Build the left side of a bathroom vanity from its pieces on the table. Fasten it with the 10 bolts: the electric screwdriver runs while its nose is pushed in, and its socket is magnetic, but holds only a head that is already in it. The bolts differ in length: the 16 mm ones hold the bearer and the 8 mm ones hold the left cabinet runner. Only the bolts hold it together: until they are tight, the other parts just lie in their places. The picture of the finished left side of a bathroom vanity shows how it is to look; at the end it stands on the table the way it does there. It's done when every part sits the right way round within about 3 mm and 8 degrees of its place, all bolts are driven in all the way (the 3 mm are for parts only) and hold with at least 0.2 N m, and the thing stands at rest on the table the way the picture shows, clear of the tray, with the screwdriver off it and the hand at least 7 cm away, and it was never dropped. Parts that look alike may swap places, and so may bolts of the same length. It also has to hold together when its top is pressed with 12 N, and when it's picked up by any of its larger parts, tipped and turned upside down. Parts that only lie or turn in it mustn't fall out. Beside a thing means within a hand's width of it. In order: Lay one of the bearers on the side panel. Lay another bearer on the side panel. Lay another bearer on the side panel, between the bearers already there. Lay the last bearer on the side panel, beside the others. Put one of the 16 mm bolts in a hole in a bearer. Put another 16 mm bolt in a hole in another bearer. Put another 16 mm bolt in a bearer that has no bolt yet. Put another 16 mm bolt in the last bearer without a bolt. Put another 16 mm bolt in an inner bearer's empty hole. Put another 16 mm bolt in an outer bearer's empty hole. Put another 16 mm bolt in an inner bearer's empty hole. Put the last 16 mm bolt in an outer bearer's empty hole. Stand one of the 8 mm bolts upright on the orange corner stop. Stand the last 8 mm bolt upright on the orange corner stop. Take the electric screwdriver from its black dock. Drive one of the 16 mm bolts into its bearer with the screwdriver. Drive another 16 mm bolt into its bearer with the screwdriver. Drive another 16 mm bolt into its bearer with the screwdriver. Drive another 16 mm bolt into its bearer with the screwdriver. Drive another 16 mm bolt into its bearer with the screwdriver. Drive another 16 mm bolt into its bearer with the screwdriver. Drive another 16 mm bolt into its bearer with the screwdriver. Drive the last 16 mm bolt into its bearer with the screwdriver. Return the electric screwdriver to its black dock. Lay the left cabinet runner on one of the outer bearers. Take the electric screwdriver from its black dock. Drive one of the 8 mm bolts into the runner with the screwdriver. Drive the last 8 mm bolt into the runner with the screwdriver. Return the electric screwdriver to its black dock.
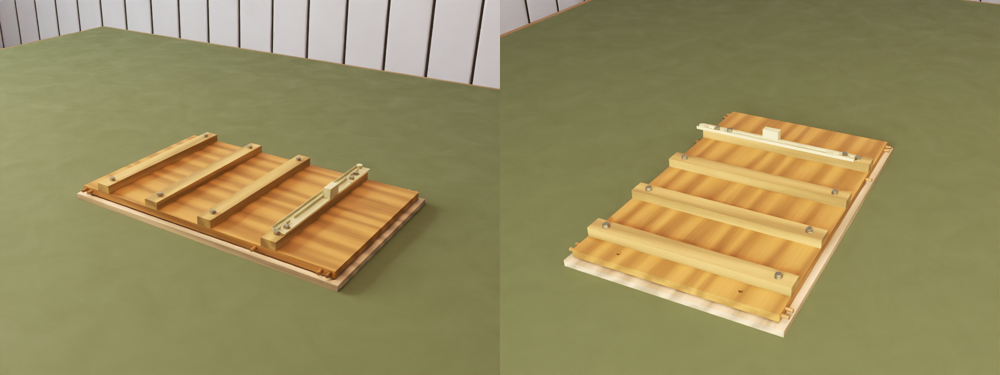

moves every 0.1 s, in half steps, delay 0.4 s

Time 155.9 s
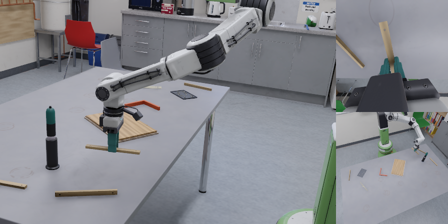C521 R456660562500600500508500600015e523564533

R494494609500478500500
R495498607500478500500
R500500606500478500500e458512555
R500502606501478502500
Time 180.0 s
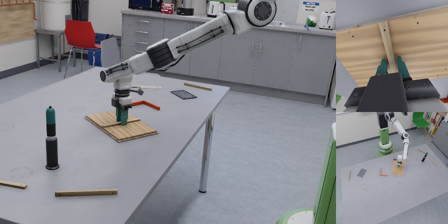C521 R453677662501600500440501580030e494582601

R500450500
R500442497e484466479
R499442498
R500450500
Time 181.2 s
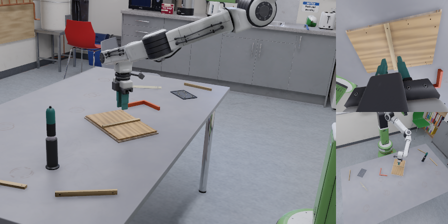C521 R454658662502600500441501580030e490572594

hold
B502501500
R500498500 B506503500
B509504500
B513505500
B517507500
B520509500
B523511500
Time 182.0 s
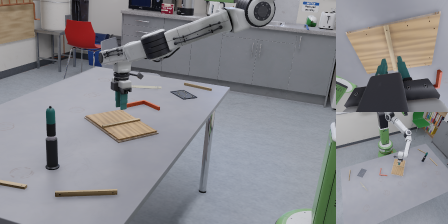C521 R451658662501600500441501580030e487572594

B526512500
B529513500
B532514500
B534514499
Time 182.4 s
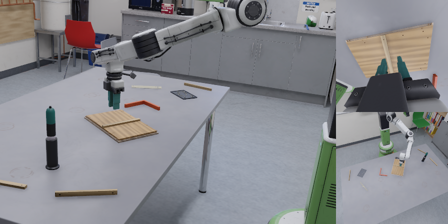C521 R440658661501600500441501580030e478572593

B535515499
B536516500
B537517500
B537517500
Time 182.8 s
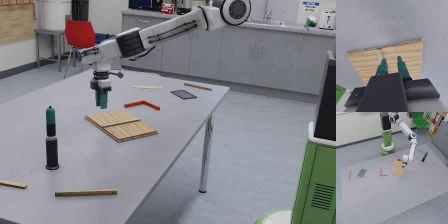C521 R426658660502600500441501580030e463572592

B537516500
B537516500
B536516500
B535515500
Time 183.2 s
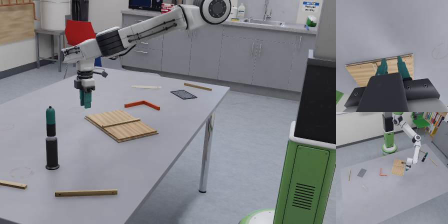C521 R409658659502600500441501580030e445572591

B533514500
B531514500
B529513500
B526511499
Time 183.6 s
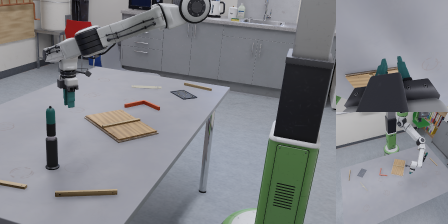C521 R391658658502600500441501580030e427572590

B523510499
B520509500
B516507500
B512506500
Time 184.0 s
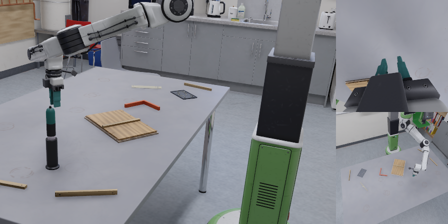C521 R377658657502600500441501581030e414572589

B509504500
B505502500
hold
hold
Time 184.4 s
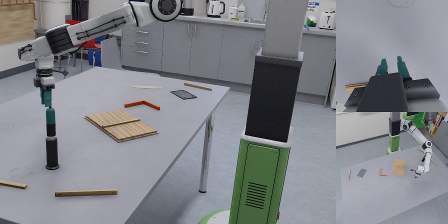C521 R369658657502600499441501581030e405572588

hold
hold
hold
hold
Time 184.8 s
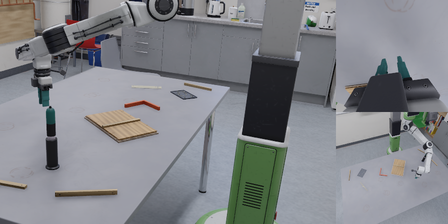C521 R368658657502600500441501581030e404572588

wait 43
R499498496
R494498487
R486498472500502500500
R480496456
R472496437500504500500
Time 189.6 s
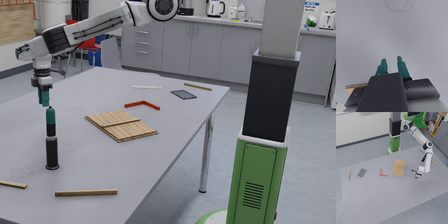C521 R368658656502600500441501581030e404572588

R466494418500504500500e508490448
R460494408500504500500
R454490407500506500500
R453492406500506500500
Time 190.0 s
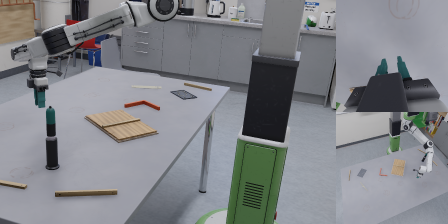C521 R364658647501600500442501582030e405572582

R453492403500506500500e510488460
R456496401500506500500
R459498398500506500500
R463498400500504500500
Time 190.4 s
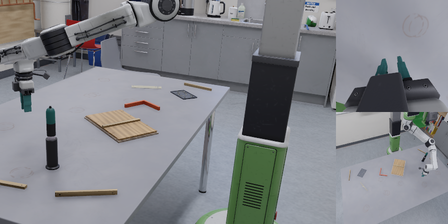C521 R354656628501600500445501584030e407570572

R464496401498504501500e510492472
R467496401500506503500
R469494400500508503500
R477496401500506500500
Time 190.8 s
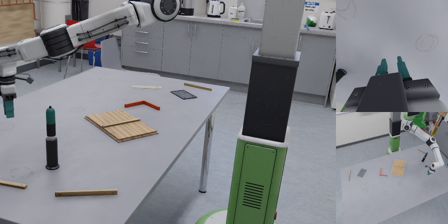C521 R345656606502600500449501586030e410570564

R484500402500506500500e508496485
R490502400500508500500
R493500397498508501500
R499500398498508501500
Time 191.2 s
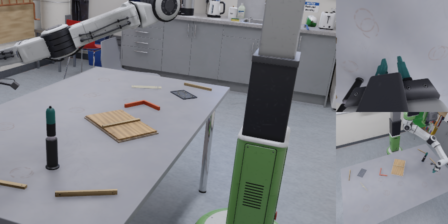C521 R338655585501600500453500588030e412569559

R506500397500508500500
R522500401500508500500
R538500406500508500500
R553500412500508500500e552496426
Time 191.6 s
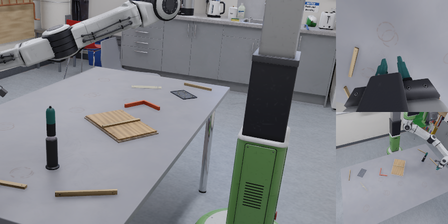C521 R337655563500600500458500591030e414569556

R568504420500508500500
R580504428500508500500
R585500439500508500500e583494425
R593506451500506500500
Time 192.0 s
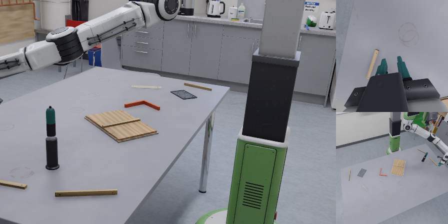C521 R344655543500600500464500593030e422569545

R599510462500506500500
R607512473500506500500e597500444
R608508481500506500500
R607506483502506499500
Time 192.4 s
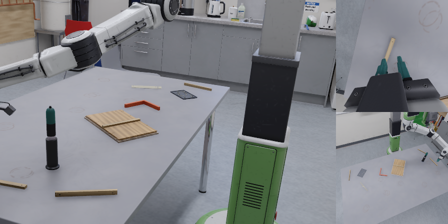C521 R362656529500600500469500595030e439568528

R604506486e592496465
R602504486500504497500
R600504484499506498500
R603504485500506500500
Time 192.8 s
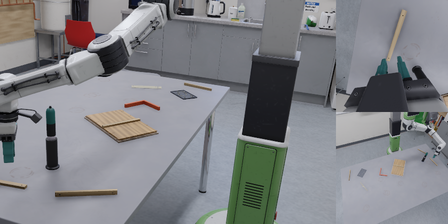C521 R385658524499600500474500596030e461568517

R607504486502504499500e596486488
R606506485502506499500
R603508485
R599514483500504500500
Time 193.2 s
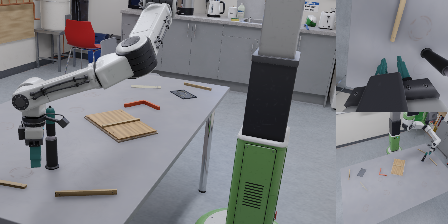C521 R407659521499600499477501597030e482567512

R591520479500504500500e576492508
R572532482502504499500
R547546491
R526548496500502500500
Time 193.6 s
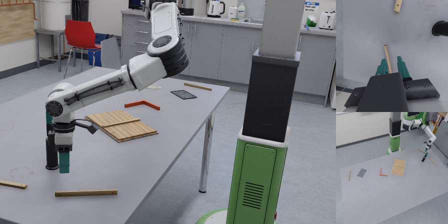C521 R429661517499600499481500598030e502564512

R511542498
R503528497
R502518499
hold
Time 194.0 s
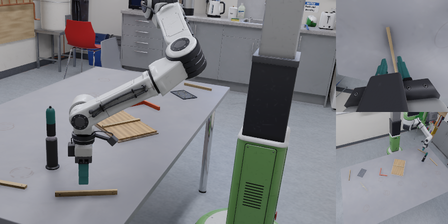C521 R440671515499600500483500599030e511567514

R500502500
hold
hold
hold
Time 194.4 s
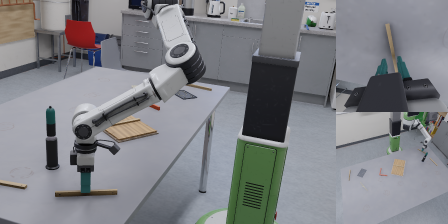C521 R441675514499600500483500599030e510570515

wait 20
R501500502
R503504500
R504510499
R503514497
R502514496
R503508492
R504502489
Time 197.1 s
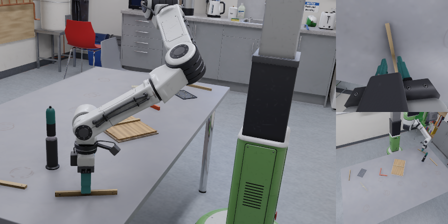C521 R441676514499600500483500599030e510571515

R502500487
R502500487
R503498492
hold
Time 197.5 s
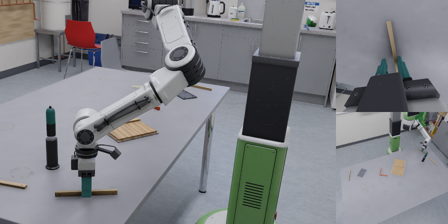C521 R442678512499600500483500599030e510572516

R502498499
R501500502
R500500506
R499500511
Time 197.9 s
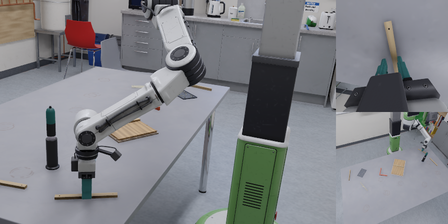C521 R442677511499600500483500599030e511572516

R498500510
R498500507
hold
hold
hold
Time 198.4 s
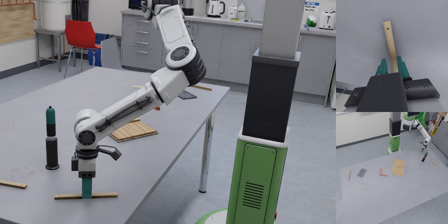C521 R442677512499600500483500599030e511572516

hold
hold
hold
hold
R500498500
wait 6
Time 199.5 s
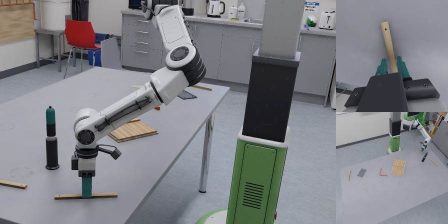C521 R442677513499600500483500599030e510572516

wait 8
R500500500
R500504500
R498508501
R498510501500500497500
R500510500
R502508499
R502504499
hold
R501500502500500500494
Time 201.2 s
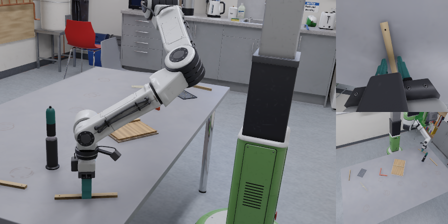C521 R442679513500600500483500599030e509573516

hold
R500500500
hold
hold
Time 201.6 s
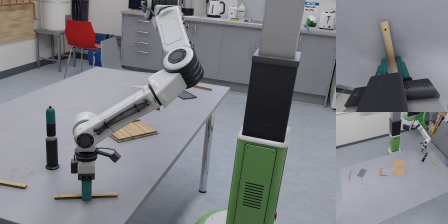C521 R442680513501600500483500599030e509573516

R500500500500500500494
hold
R500500500500500500494
hold
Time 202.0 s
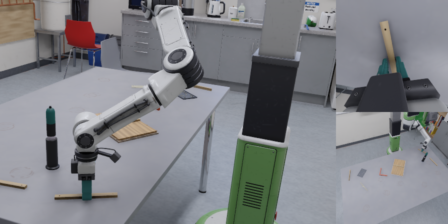C521 R442680513501600500483500599024e509574516

R500498500500500500494
hold
hold
hold
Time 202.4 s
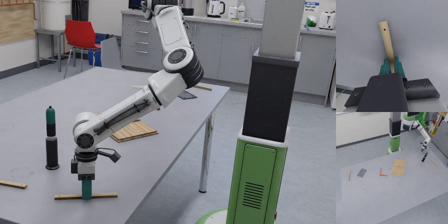C521 R442680513501600500483500599015e509574516

hold
hold
hold
R501500502
hold
R500500500
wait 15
R500494500
R500488500
R502476499e503480495
R503466500
R501450504500502500500
R501440513500504500500
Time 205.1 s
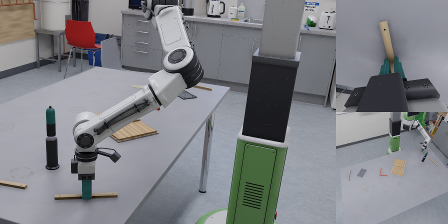C521 R442679513501600500483500599015e509573516

R501440531500514500500
R500450555502526499500
R496466578502536499500e488472489
R492480592502540499500
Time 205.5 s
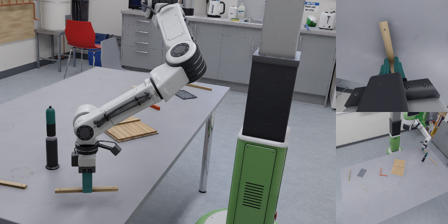C521 R442669514500600499484501599015e512566514

R493488599500542500500
R497492600501542502500
R497492600501542502500
R493490599502542499500
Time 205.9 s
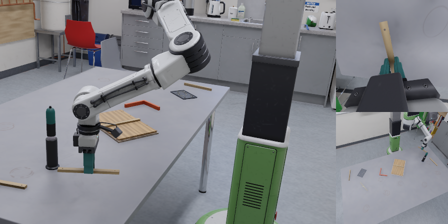C521 R442662526501600500505500600015e510560512

R493490599500542497500
R495492597500542500500
R495492597500542500500
R495492597500542500500
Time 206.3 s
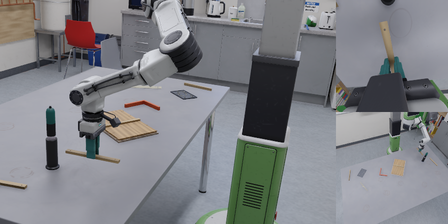C521 R441660548500600500535500594015e502561511

R493492599500542500500
R494492600500542500500
R492492597500542500500
R492494594502542499500
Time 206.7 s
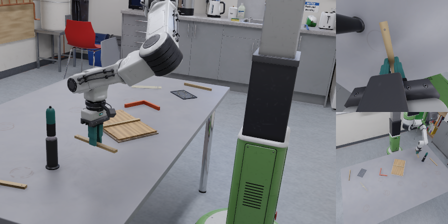C521 R440658569500600500563500578015e486566512

R495498595502542499500
R498502595501542502500
R496502596501542502500
R495498595500542500500
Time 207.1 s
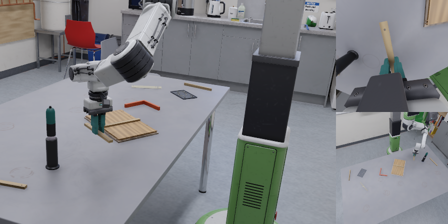C521 R438656590500600499584500555015e465573518

R493498596500542500500
R492500597501542502500
R493502599501542502500
R496502599500542500500
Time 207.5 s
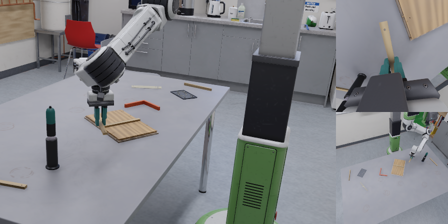C521 R437657610500600500597500526015e445581532

R497504598500542500500
R498508595501542502500
R496510593501542502500
R495508595500542500500
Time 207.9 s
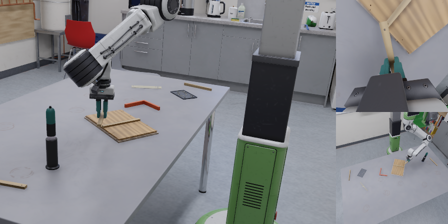C521 R436657631500600500600500495015e428587552

R495506595500542500500
R495506595501542502500
R493506596503542500500
R494506600502540499500
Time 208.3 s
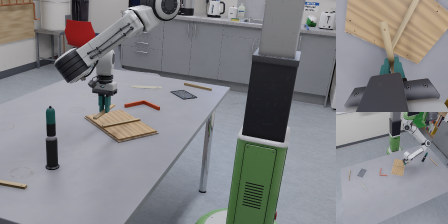C521 R435659651500600499593500464015e417590574

R494516593501538502500
R494530582501534502500
R496544559501526502500
R499552535501516502500
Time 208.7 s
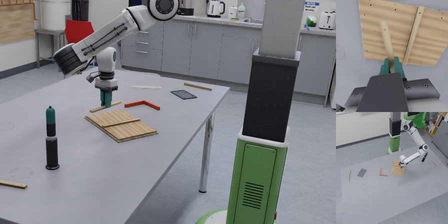C521 R434660672500600500577500437015e412589596

R498546515501508502500
R498536504
R500524503
R500514500
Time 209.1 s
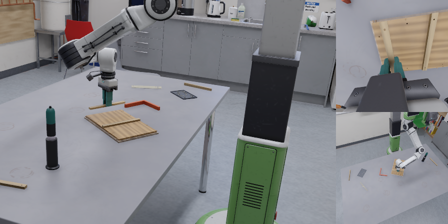C521 R434668688499600499561500421015e414590610

R500506500
hold
hold
hold
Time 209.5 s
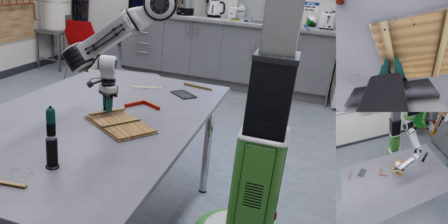C521 R433675689499600500560501420015e416593612

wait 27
R500500500
R497502500500502497500
R494502500
R494502500
R498502501
R501502502
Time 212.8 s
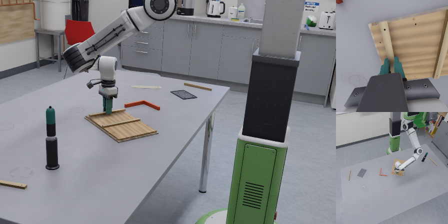C521 R433675689499600500560501420015e416593612

R501502502
R500502500
hold
R502500499
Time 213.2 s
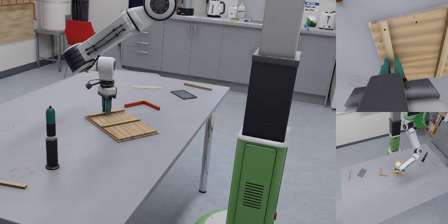C521 R432676689500600500559500419015e416593612

R503500500
hold
hold
R500502500
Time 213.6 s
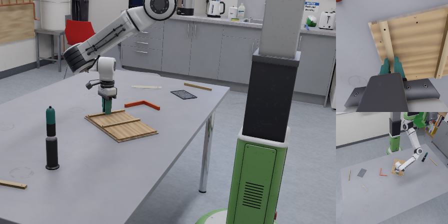C521 R432676689500600500559500419015e416593612

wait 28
R502502499
R500500497502500499500
hold
R500500500
hold
hold
